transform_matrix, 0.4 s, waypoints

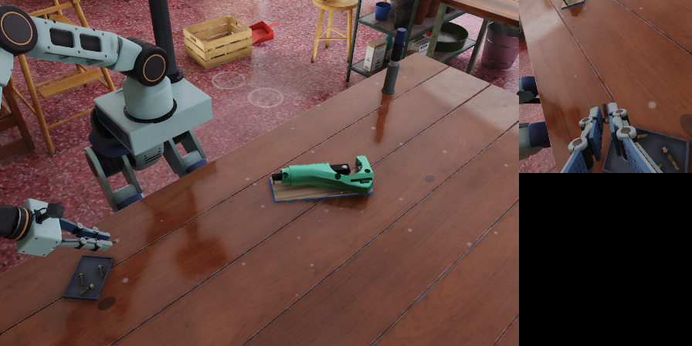R 320 -315 79, 9 67 -74, 95 -28 -14, 11. Base. Camera 1043 -471 880, -56 49 -68, 66 75 0
matrix: 0.305 0.948 0.088 0.320 0.685 -0.283 0.672 -0.315 0.662 -0.145 -0.736 0.079; gripper: 0.011
base: 0.000 0.000 0.000

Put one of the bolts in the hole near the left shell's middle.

matrix: 0.670 0.740 0.062 0.358 0.579 -0.573 0.579 -0.212 0.464 -0.352 -0.813 0.107; gripper: 0.006
